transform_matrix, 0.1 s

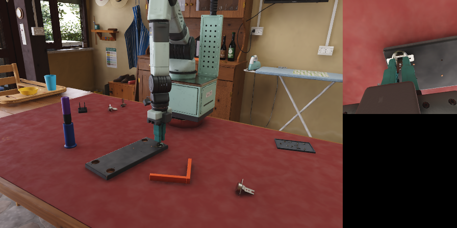R 344 68 814, 1 1 -100, 99 -14 0, 12. Camera 1125 572 1240, -82 -47 -33, -51 86 2
matrix: 0.141 0.990 0.006 0.344 0.990 -0.141 0.009 0.068 0.009 0.005 -1.000 0.814; gripper: 0.012

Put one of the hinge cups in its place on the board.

matrix: 0.141 0.990 0.006 0.344 0.990 -0.141 0.010 0.066 0.010 0.004 -1.000 0.811; gripper: 0.000
